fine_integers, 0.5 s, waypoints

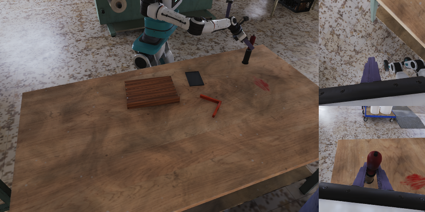R 675 68 892, 64 34 -69, 47 -88 0, 29. L 438 398 937, 0 0 -100, 1 -100 0, 0. Base. Camera 641 -1463 1693, -28 65 -70, 92 39 0
67539,6825,89242,-26420,-6549,-11323,2899,43826,39818,93739,31385,110,-19,0,0,0,0

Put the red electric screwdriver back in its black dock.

67574,6784,89125,-26410,-6540,-11323,6899,43811,39796,93763,31386,110,-17,4000,1,-6,-5
